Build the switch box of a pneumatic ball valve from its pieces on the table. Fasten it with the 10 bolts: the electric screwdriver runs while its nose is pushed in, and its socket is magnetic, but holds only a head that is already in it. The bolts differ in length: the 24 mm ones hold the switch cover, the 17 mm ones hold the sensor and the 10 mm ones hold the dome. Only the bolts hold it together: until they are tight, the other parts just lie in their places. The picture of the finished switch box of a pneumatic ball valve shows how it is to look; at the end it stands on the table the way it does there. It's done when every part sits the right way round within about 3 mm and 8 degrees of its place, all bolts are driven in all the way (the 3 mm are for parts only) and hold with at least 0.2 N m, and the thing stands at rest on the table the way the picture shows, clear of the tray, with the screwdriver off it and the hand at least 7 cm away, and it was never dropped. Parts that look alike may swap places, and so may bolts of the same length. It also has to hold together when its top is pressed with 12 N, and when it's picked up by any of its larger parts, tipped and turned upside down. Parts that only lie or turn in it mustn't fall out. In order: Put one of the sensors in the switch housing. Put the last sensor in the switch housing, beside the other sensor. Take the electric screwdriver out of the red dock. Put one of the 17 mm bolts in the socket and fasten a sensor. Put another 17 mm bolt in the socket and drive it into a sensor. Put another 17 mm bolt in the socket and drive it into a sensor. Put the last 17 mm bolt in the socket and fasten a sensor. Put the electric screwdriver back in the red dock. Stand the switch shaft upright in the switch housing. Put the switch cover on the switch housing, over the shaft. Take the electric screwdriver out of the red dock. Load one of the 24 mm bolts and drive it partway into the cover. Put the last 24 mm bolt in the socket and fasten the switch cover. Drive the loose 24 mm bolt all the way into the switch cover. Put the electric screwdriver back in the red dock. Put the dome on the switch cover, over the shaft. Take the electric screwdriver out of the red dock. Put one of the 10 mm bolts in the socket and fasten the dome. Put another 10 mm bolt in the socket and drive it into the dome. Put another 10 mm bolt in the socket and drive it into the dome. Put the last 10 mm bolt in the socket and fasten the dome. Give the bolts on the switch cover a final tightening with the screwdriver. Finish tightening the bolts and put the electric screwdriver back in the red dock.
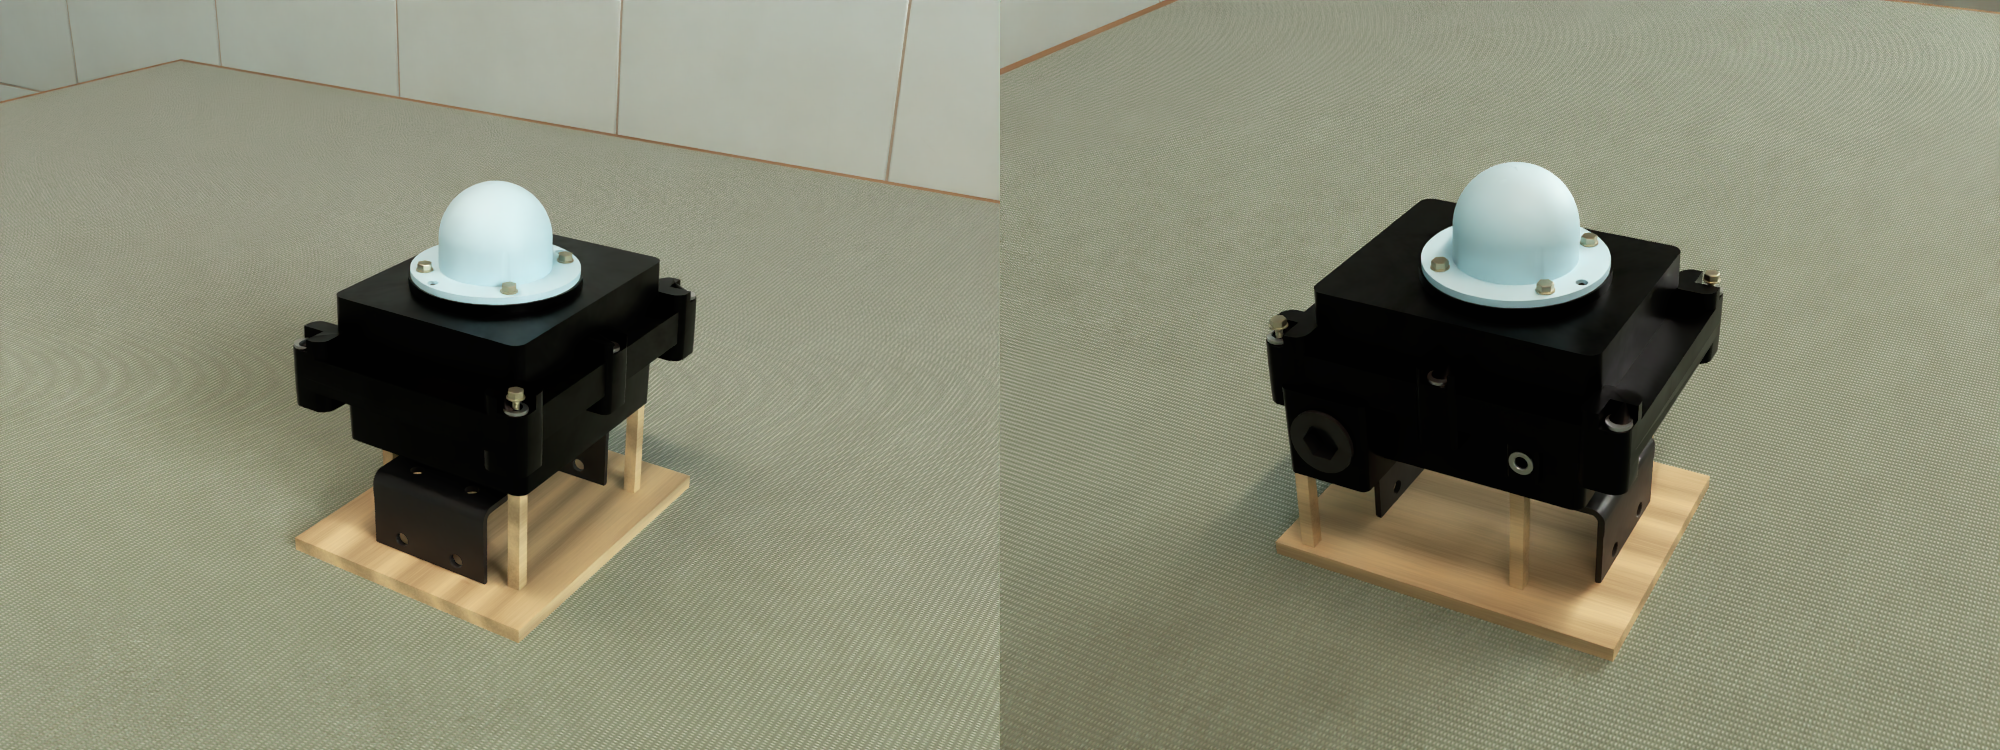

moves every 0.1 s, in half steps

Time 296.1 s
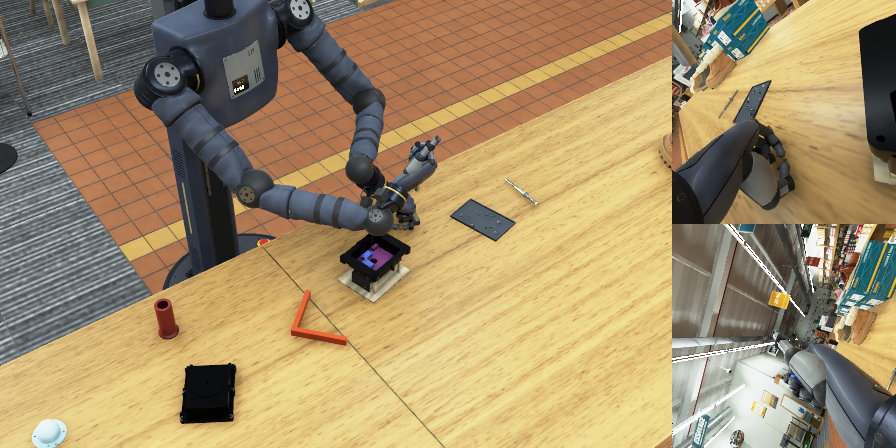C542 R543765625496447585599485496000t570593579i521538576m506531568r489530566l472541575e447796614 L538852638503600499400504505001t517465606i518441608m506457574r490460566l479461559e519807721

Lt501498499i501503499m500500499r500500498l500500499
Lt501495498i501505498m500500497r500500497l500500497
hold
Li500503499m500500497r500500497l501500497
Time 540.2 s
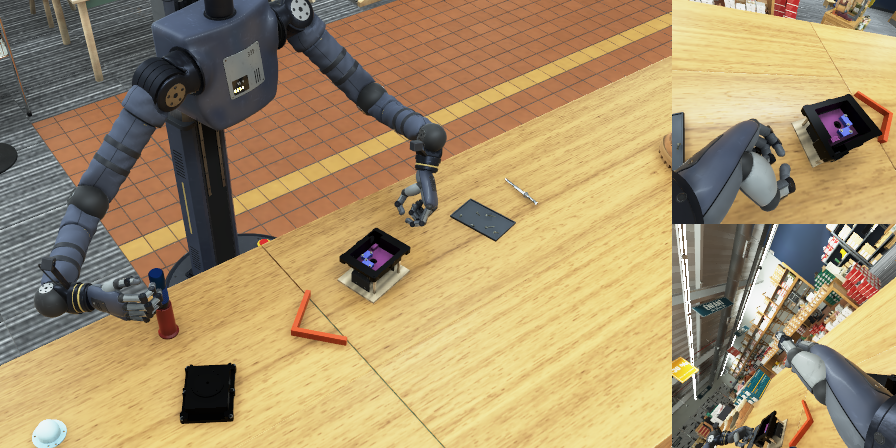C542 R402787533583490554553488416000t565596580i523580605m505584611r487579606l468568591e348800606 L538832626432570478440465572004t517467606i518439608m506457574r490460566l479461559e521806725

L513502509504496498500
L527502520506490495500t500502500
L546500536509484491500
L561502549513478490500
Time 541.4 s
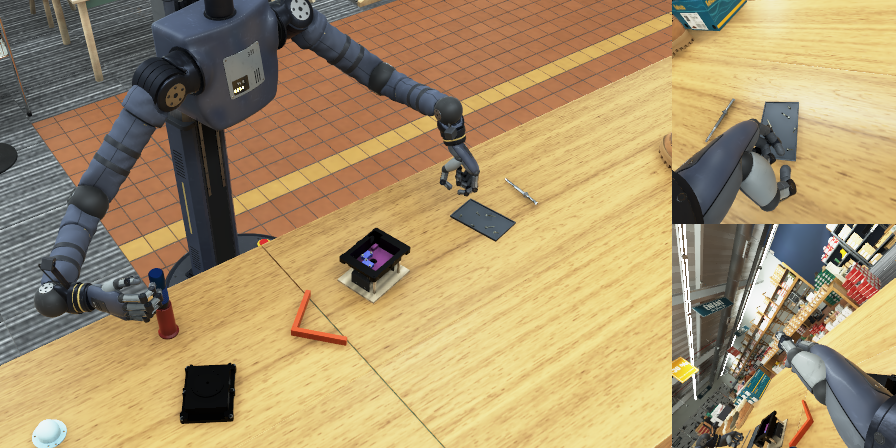C542 R402787533583490554553488416000t565596580i523580605m505584611r487579606l468568591e348800606 L575833654464590475407469521007t517469606i518437608m506456574r490460566l479461559e529799740

L555500547516472488500
L555502542516472486500
L558504543517472485500
L560506547518472487500
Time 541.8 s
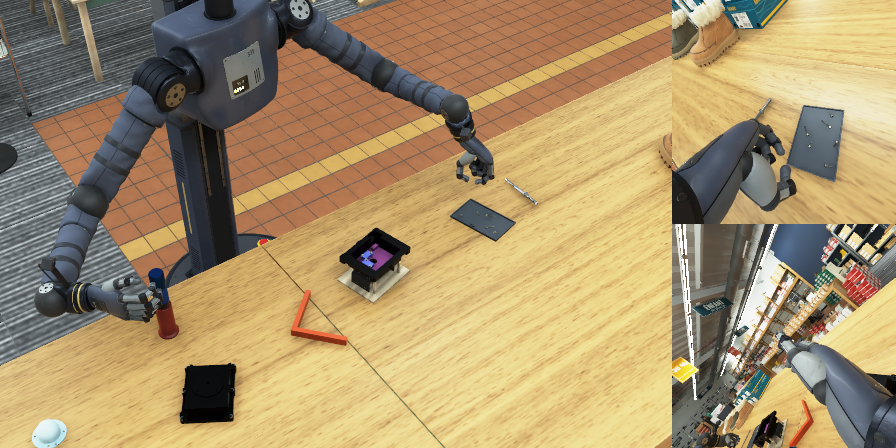C542 R402787533583490554553488416000t565596580i523580605m505584611r487579606l468568591e348800606 L588833664478596480403477497007t517469606i518437608m506456574r490460566l479461559e531796741

L562510546516472488500
L562512546516472486500
L562516546517472485500
L562520546518472487500
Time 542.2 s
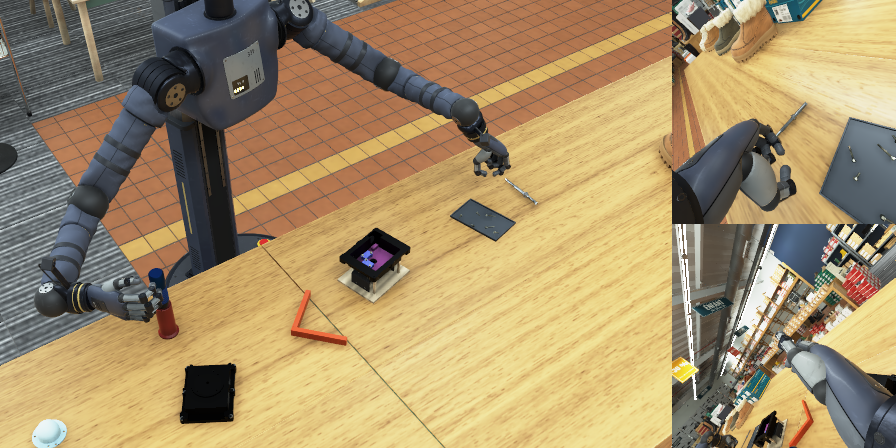C542 R402787533583490554553488416000t565596580i523580605m505584611r487579606l468568591e348800606 L602836675491599489404489474007t517469606i518437608m506456574r490460566l479461559e533794739

L566524546516472488500
L570530544516472486500e511482466
L558540539516476486500
R500500500 L544544532513480490500
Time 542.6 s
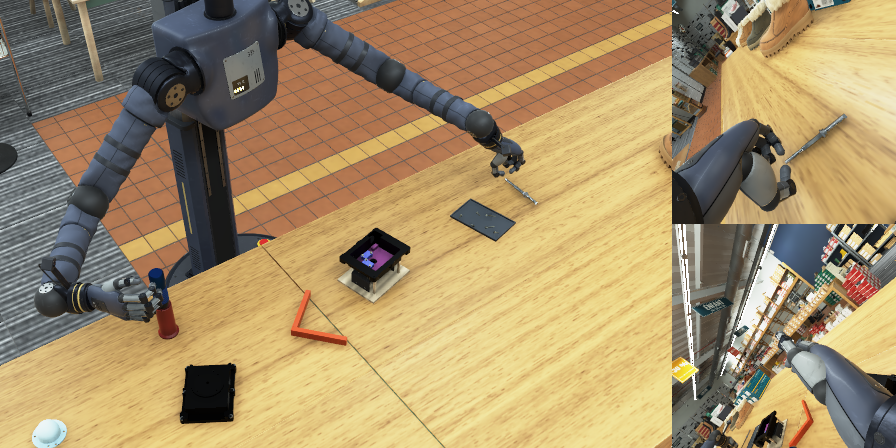C542 R402787533583490554553488416000t565596580i523580605m505584611r487579606l468568591e348800606 L616844685501600500411501455007t517469606i518437608m506456574r490460566l479461559e535791731

L524542518506488495500
L507532506503496496500
L500520500
hold
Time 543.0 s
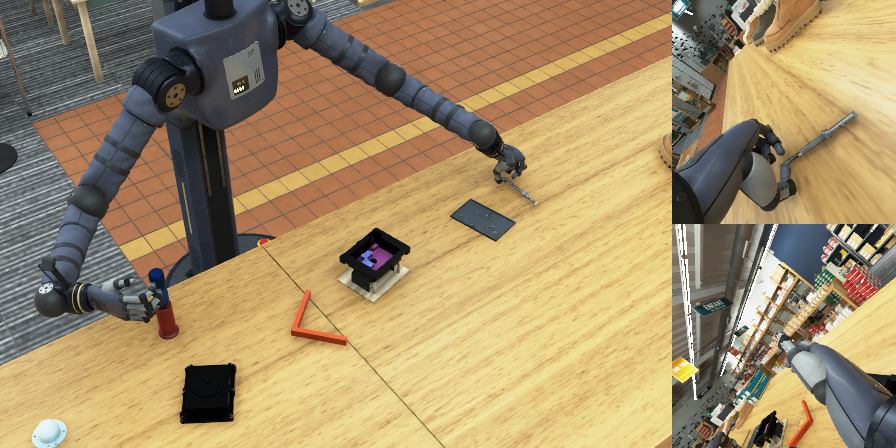C542 R402787533583490554553488416000t565596580i523580605m505584611r487579606l468568591e348800606 L618850687503600502412504452007t517469606i518437608m506456574r490460566l479461559e534791726

hold
hold
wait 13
L502508499
L503514501497500499500
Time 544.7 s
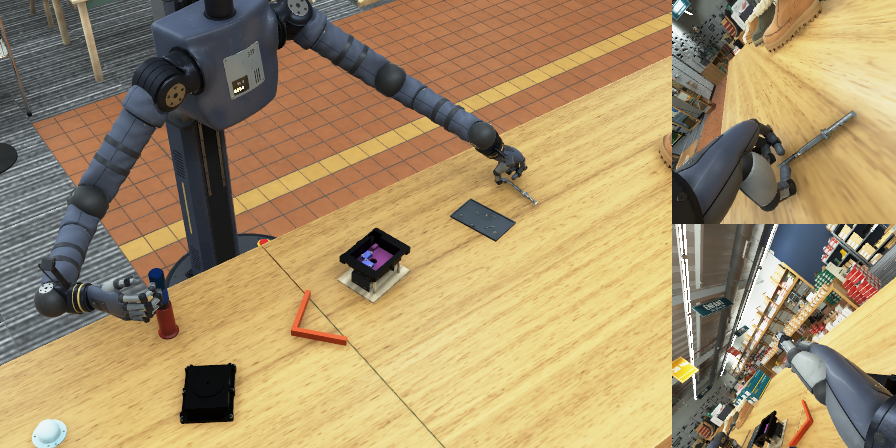C542 R402787533583490554553488416000t565596580i523580605m505584611r487579606l468568591e348800606 L619851686503600502412504452007t517469606i518437608m506456574r490460566l479461559e534791726

L503516501
L504516503
L502510499
hold
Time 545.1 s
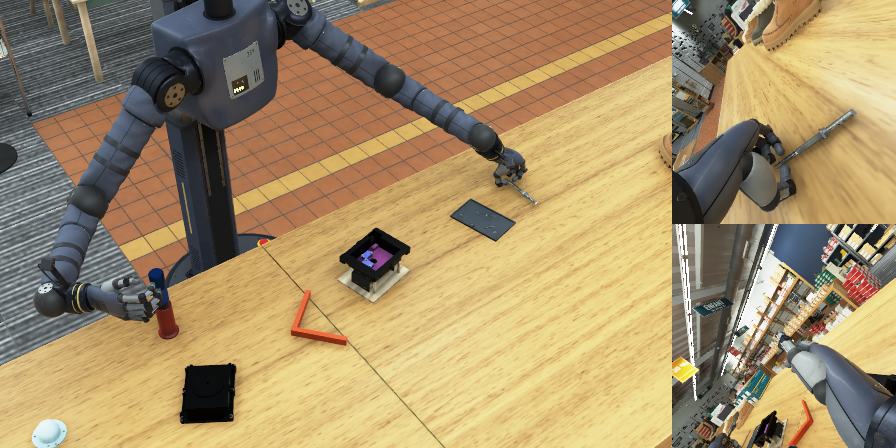C542 R402787533583490554553488416000t565596580i523580605m505584611r487579606l468568591e348800606 L619853686504600501412504452007t517469605i518438607m506456574r490460566l479461559e534791725

Lt501500501
Lt501497501i500503500
Lt501499501i500501500
Lt501497499i500504499m500500498r500500499l500500499
Lt501494498i501505498m500500497r500500497l500500497
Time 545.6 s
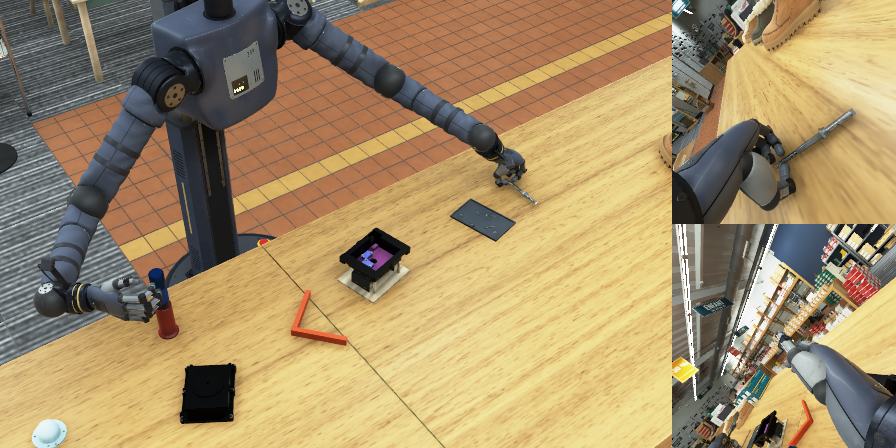C542 R402787533583490554553488416000t565596580i523580605m505584611r487579606l468568591e348800606 L619853686504600501412504452003t517467605i518440607m506457573r490460565l479461559e534791725

Li501505498m500500497l501500497
Li501504499m500500497r500500497
Lt500497500m500500497r500500497l501499498
Li500503500m500500497l500500498
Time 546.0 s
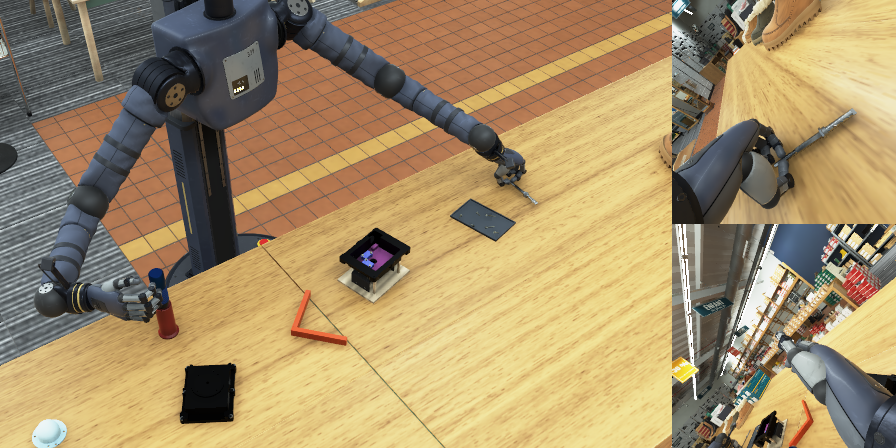C542 R402787533583490554553488416000t565596580i523580605m505584611r487579606l468568591e348800606 L619853687504600501412504452000t518461604i519444606m506457569r490460561l479460555e534791725

Lt500498500m500500497r500500497l500500498
Lt500497499i500504499m500500497r500500497l500500498
Lm500500497l500499498
Lm500500497r500499498l500499498
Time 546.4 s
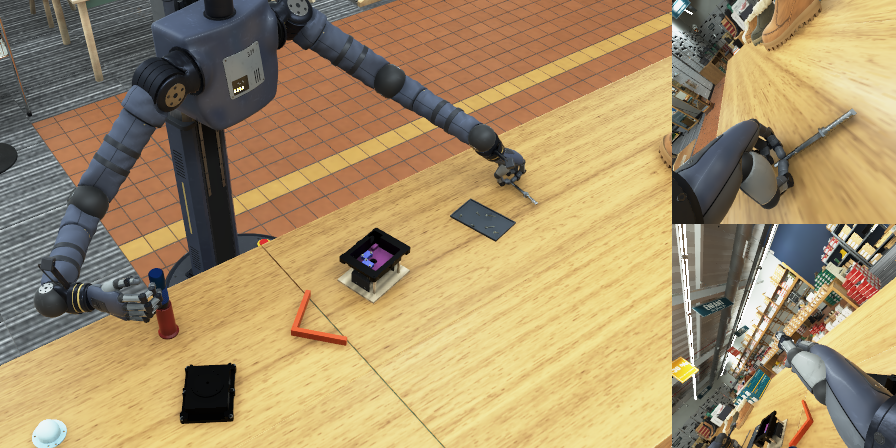C542 R402787533583490554553488416000t565596580i523580605m505584611r487579606l468568591e348800606 L619853687504600501412504452000t518461604i519444606m506456565r491460558l479460553e534791725

L498504501t501496498i501505498m500499498
L498496501t501491496i502509496r499498499l500499499
L500488500t502486493i503513493
L501472502i502513492m500499499r499499499
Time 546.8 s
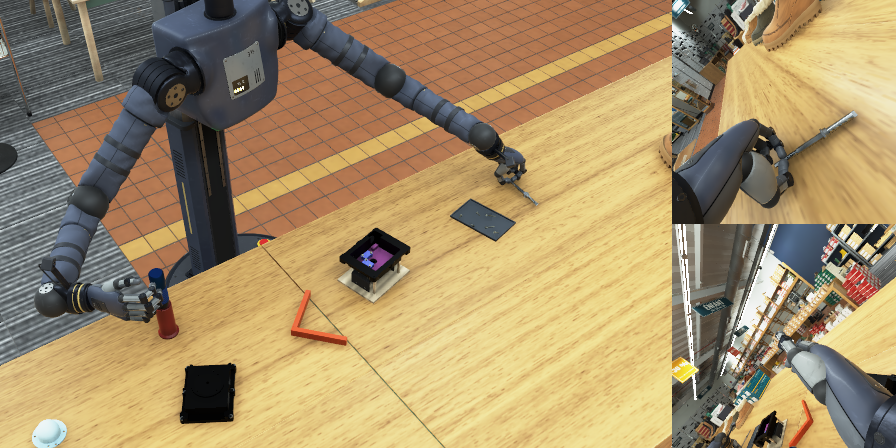C542 R402787533583490554553488416000t565596580i523580605m505584611r487579606l468568591e348800606 L619851686503600501412503452000t518460605i519445607m506456564r490458557l478459552e534791726

L499462503t502485491i502514491r500499499
L497458504
L499460498i503515491r500499499
L502472499l500499499
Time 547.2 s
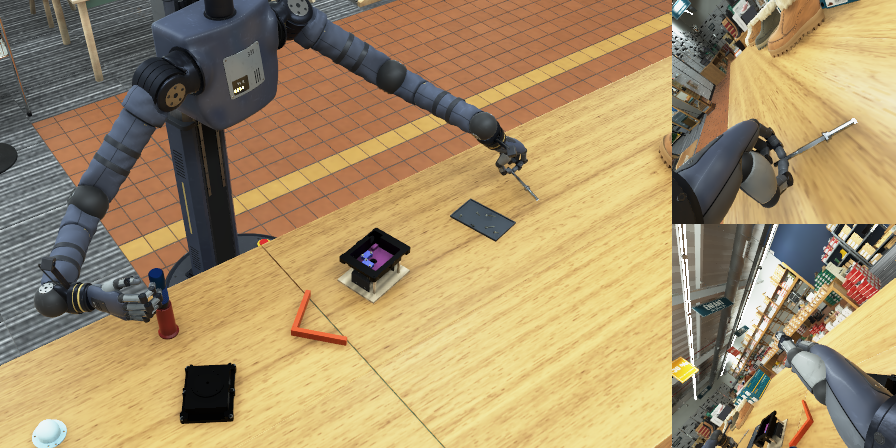C542 R402787533583490554553488416000t565596580i523580605m505584611r487579606l468568591e348800606 L619842687504600501412504452000t518460605i519445607m506455563r490457556l478459551e535790729

hold
hold
hold
Li503514490
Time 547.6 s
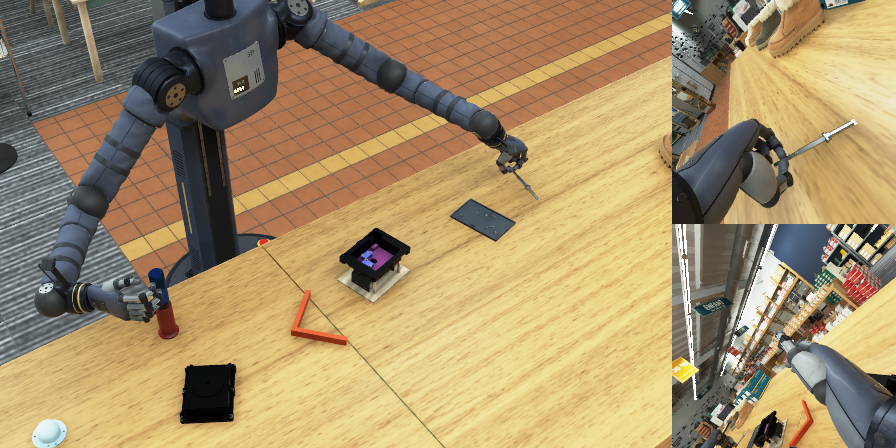C542 R402787533583490554553488416000t565596580i523580605m505584611r487579606l468568591e348800606 L619842687503600501412503452000t518460605i519445607m506455563r490457556l478458551e535789729

hold
hold
hold
hold
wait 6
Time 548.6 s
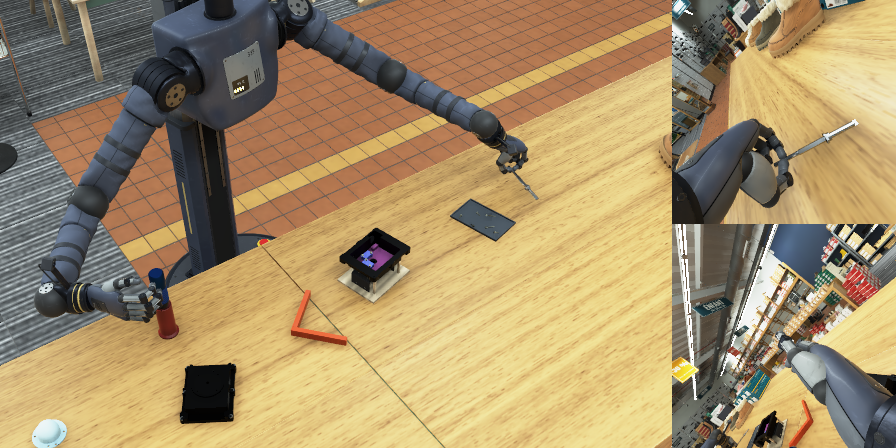C542 R402787533583490554553488416000t565596580i523580605m505584611r487579606l468568591e348800606 L619842687503600501412503452000t518460605i519445607m506455563r490457556l478458551e535789729

hold
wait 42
R505502502501500502500 L494496496502502499500
R519508507502498508500 L482486486505506496500
R534516511501496515500e490492502 L470474474508512494500
